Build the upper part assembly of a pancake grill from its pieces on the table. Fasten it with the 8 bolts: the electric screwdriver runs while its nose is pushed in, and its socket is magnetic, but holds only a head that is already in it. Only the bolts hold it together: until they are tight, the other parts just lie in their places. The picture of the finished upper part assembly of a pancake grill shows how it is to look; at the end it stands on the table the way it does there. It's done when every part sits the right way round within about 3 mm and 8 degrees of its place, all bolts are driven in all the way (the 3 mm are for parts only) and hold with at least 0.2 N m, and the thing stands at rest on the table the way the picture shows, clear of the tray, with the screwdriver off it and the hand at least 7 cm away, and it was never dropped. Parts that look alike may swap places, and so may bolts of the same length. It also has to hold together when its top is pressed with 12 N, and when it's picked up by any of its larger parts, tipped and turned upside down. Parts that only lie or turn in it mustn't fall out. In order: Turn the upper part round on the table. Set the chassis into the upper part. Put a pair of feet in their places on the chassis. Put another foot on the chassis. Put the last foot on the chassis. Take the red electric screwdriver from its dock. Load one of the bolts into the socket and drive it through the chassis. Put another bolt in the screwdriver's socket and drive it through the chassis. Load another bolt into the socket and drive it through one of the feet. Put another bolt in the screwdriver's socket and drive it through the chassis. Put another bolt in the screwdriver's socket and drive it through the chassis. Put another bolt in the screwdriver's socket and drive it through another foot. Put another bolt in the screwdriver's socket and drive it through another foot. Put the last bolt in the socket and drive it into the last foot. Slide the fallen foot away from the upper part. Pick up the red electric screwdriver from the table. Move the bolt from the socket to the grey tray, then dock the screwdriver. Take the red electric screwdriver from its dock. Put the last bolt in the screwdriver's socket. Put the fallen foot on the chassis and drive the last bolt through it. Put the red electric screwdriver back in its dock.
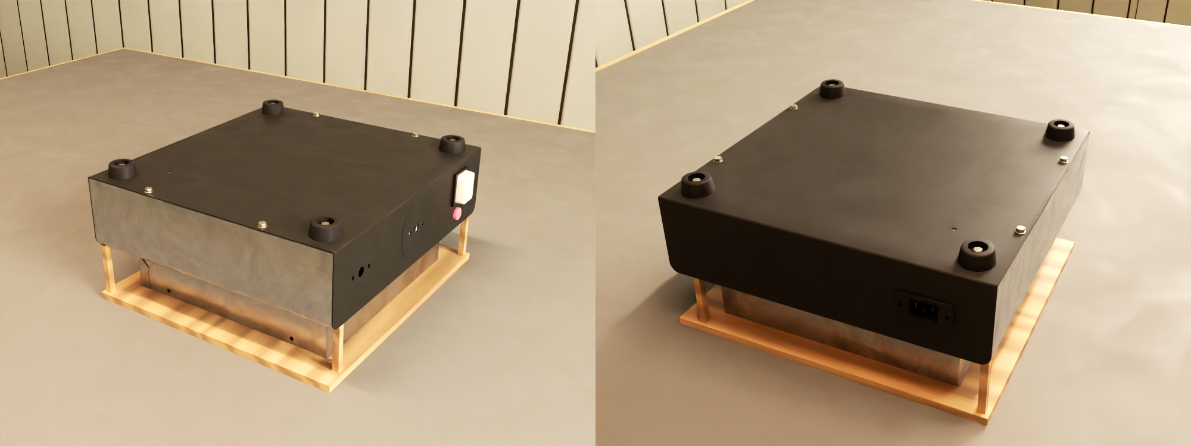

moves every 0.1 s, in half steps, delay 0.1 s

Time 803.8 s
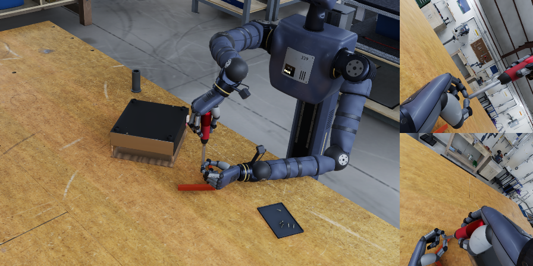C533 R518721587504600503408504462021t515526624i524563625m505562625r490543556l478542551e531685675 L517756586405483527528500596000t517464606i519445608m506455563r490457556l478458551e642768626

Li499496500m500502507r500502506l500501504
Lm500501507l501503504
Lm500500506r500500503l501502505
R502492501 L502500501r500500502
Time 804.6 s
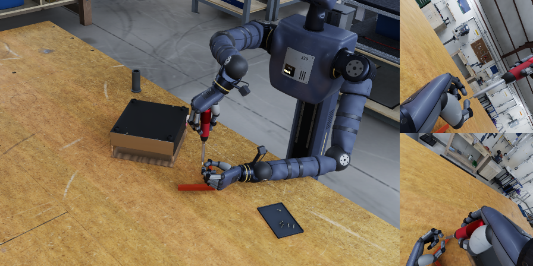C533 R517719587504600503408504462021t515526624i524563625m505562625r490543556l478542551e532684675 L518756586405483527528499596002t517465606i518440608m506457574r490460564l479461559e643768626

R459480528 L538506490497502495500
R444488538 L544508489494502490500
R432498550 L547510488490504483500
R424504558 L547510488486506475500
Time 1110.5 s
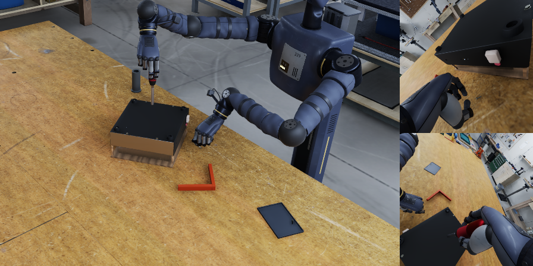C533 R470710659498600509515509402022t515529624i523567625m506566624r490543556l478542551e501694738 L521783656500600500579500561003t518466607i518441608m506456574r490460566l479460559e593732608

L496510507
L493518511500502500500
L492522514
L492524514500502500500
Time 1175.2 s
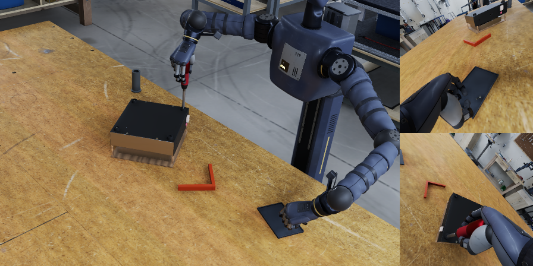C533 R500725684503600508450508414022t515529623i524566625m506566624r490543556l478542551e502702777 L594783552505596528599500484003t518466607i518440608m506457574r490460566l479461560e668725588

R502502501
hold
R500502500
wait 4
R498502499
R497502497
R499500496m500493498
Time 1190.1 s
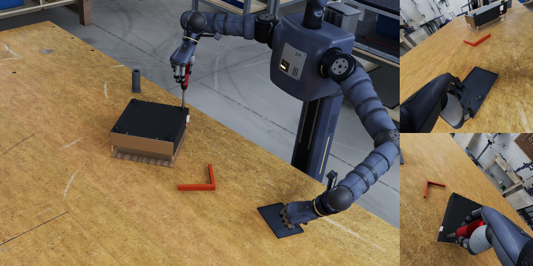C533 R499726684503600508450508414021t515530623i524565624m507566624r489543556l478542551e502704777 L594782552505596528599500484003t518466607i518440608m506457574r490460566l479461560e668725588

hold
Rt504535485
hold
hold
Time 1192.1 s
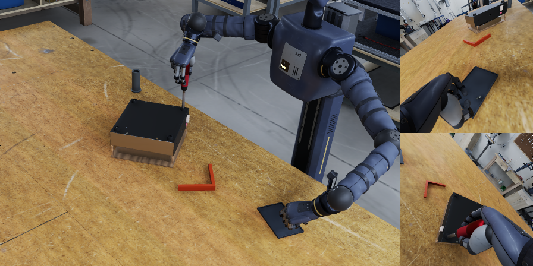C533 R499727684503600507450508414021t515530624i523565625m506566624r489543556l478542551e502707776 L594782552505596528599500484003t518466607i518440608m506457574r490460566l479461560e668725588

hold
hold
hold
L499504504
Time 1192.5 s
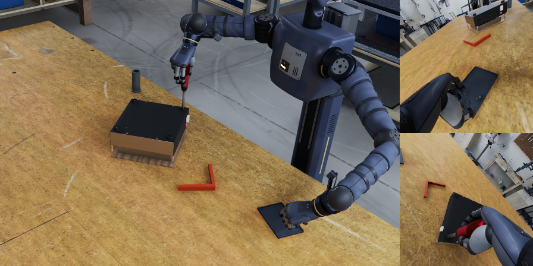C533 R500727684503600507450508414021t515530624i523565625m506566624r489543556l478542551e502707776 L594782552505596528599500484003t518466607i518440608m506457574r490460566l479461560e668725588

L499508510500502500500
L502514517
L502520521500504500500
L502522523500504500500
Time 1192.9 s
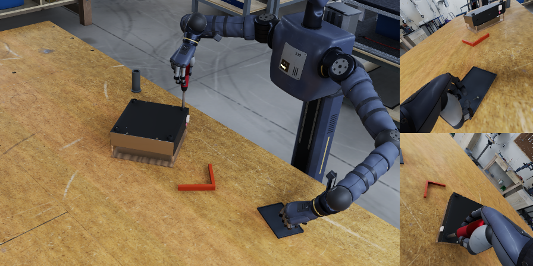C533 R500727684503600507450508414021t515530624i523565625m506566624r489543556l478542551e502707776 L595784554505596528599500483003t518466607i518440608m506457574r490460566l479461560e669725589

L500522521
L502520515500502500500
L500516506
R498508501 L498512501
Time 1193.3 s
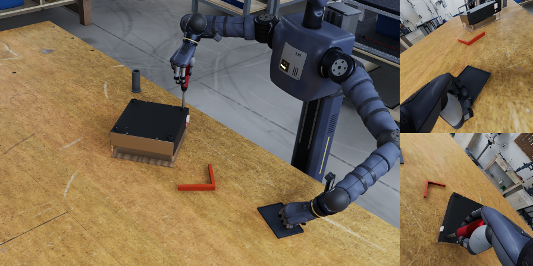C533 R500727684503600507450508414021t515530624i523565625m506566624r489543556l478542551e502707776 L595789558505596527598500481003t518466607i518440608m506457574r490460566l479461560e671726590

L496510501
L493510502t499501501
R498510501t511535485i497486495m500483493 L489510503
R495510503t512533486i497487495 L482508505
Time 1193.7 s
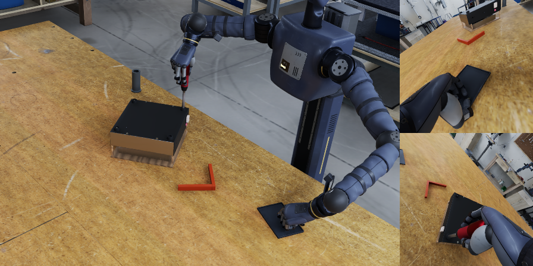C533 R500727684503600507451508413020t508530623i524563625m506567624r489543556l478542551e502707776 L595790558505596527598500481002t518465605i518440608m506457574r490460566l479461560e670727590

Rt510532486m500484493 L477506508
Rt510532487m499485494 L479504507t499501501
R498510499 L482500503
Rt510532487 L489494503500498500500t499501501
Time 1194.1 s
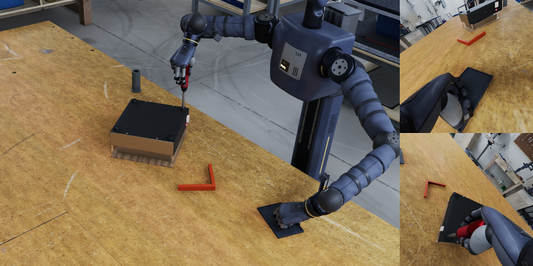C533 R500728684503600507450508414021t512530624i524564625m506566624r489543556l478542551e502707776 L591790560505596527598500481002t518466606i519441608m506457574r490460566l479461560e668728590

L494488500500494500500
Rt509532486m500485494 L501482496500486500500
R499508502 L504482495500478500500t501499500
Rt508533486i497484495 L506486493500470500500
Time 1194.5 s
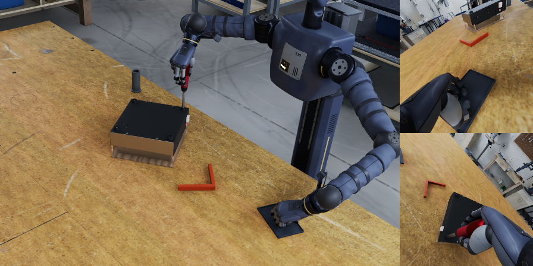C533 R499728684503600507450508414021t514530624i524565625m506566624r489543556l478542551e502707776 L589788560504596528599500486003t517466607i518440608m506456574r490460566l479461560e669727590

R499510502t508534485i496483494m500484493 L508492492500466500500
L509494490500464500500
L509494490500462500500
Rt506535484m499484493 L511494491500462500500
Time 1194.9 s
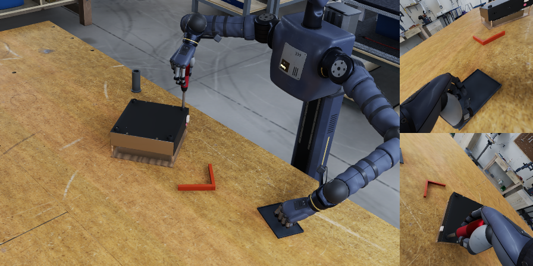C533 R499728684503600507450508414021t516530624i523566625m506566624r489543556l478542551e502707776 L591786558498596528600500510002t518465607i518440608m506456574r490460566l479461560e677721591

Ri498482494 L511494491500462500500
L509494490500462500500
L509494490500462500500
L508494492500462500500
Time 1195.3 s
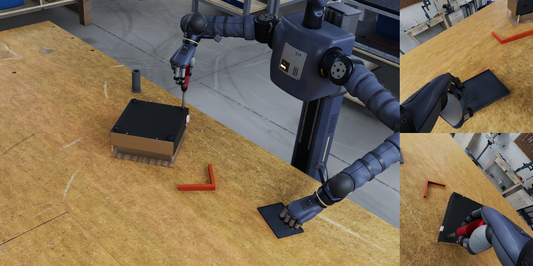C533 R499728684503600507450508414021t516530624i523566625m506566624r489543556l478542551e502707776 L593784556490596526593500538002t518465607i518440608m506456574r490460566l479461560e683713592

L510494492500464500500
L508494494500468500500
Rt505535484 L505496495500472500500
L505498497500478500500
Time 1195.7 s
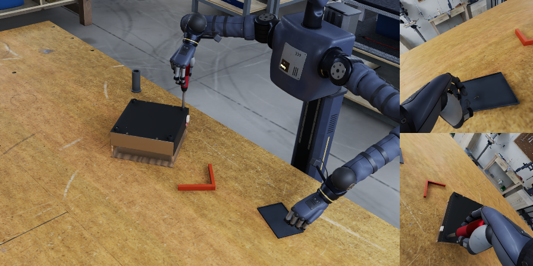C533 R499728684503600507450508414021t517530624i523566625m506566624r489543556l478542551e502707776 L595783554484596522580500561002t518465607i518440608m506456574r490460566l479461560e687705592

L503498497500486500500
hold
L498500499500498500500
hold
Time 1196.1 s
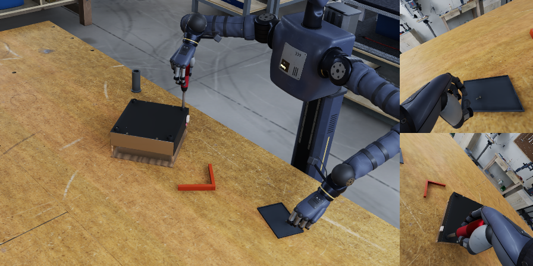C533 R499728684503600507450507414021t516530624i523566625m506566624r489543556l478542551e502707776 L596782553481596520572500569002t518465607i518440608m506456574r490460566l479461560e687703592

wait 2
Rt504535484
R500512500t504531487i498484495m500486494
R500508500t502515496i499493498m500493498
R499504502t500499500i500501500m500501500
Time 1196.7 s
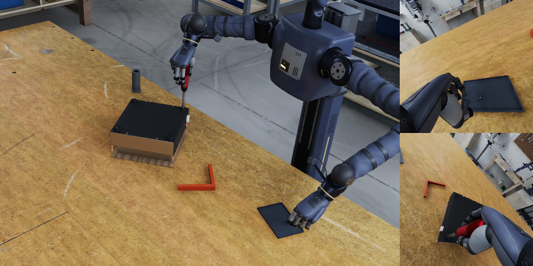C533 R499728684503600507450507414021t516530624i523566625m506566624r489543556l478542551e502708776 L596782553481596520572500569002t518465607i518440608m506456574r490460566l479461560e687703592

R498500499t500498500i500502500m500502500
R499496498t500497500i500503500m500503500 L500500500
R499496498t501497500i500504500m500504500
R499498498t501497500
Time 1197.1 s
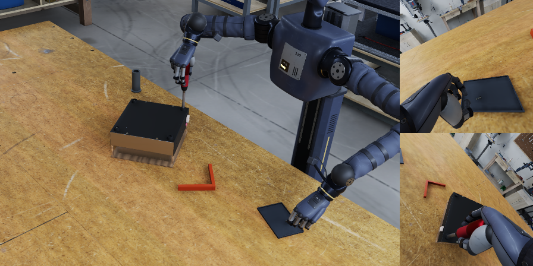C533 R499727684503600508450508414026t516527624i524568625m506568624r489543556l478542551e502707776 L596782553481596520572500569002t518465607i518440608m506456574r490460566l479461560e687703592

R499500498i500501500m500501500
Rm500499500
hold
Rt498499500i500495500m501496501r501497510l501497509
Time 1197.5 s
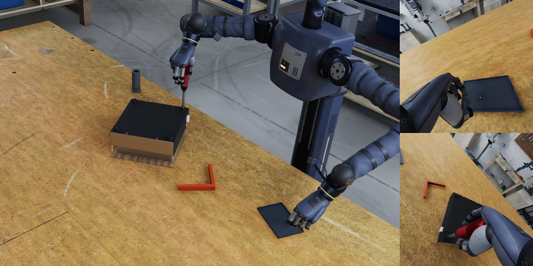C533 R499727683503600508450508414032t517524624i524571625m506570624r489543556l478542551e502707775 L596782553481596520572500569002t518465607i518440608m506456574r490460566l479461560e687703592

Rt498500500i500498500m501500501
Rt499506499m500499500r500499507l501498506
Rt501515497i499496499m500496498r500501499l500501499
Rt502522494i499492498m499492497r500500497l501500497
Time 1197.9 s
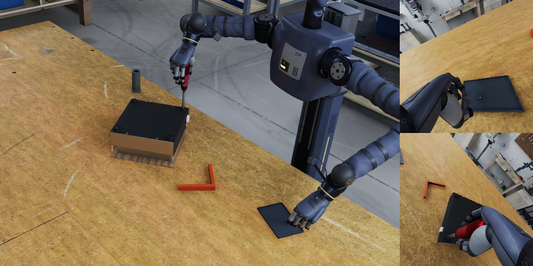C533 R499727683503600508450508414029t515524624i524568625m506568625r490540565l479539559e502707775 L596782553481596520572500569002t518465607i518440608m506456574r490460566l479461560e687703592

Rr500500497l501500497
Rt502520494i499491498m500491497r500500497l501500498
Rr500500497l500500498
Rl500500498
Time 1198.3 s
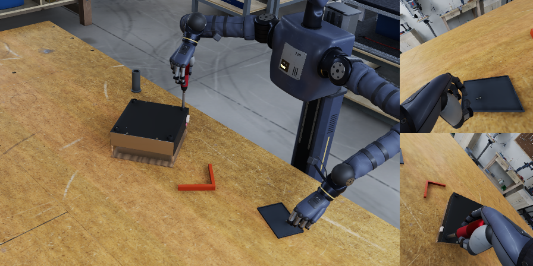C533 R499727683503600508450509414022t516529623i524566625m506566624r490540561l480539556e502707775 L596782553481596520572500569002t518465607i518440608m506456574r490460566l479461560e687703592

Rr500501497l500500498
Rl500501498
Rr500501498
Rr499501498l500501499
